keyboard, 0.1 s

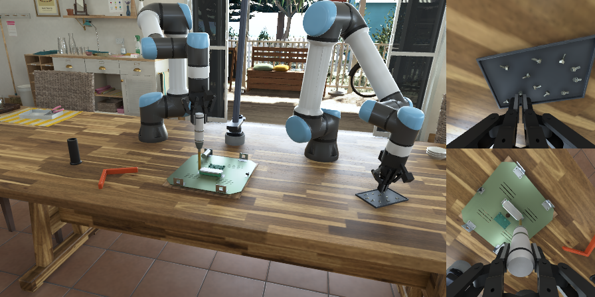R -86 340 1179, -1 100 0, -88 -1 -47, 35. L 579 549 1048, -4 98 20, -98 0 -19, 4. Camera 1338, 0 37 93, 100 -1 0

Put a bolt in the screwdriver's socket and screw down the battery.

R> x13 L> z2
